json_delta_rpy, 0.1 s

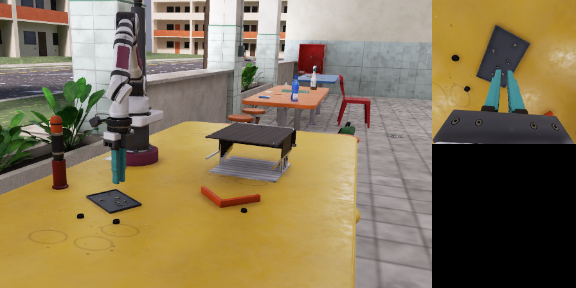R 173 -392 830, -3 0 -100, 16 99 -1, 12. Camera 773 -1317 1193, -31 92 -23, 94 33 3

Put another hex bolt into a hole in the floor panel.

{"arm": {"position": {"x": -2.7, "y": -2.9, "z": -12.5}, "rotation": {"roll": 0.2, "pitch": -0.5, "yaw": -0.9}}}
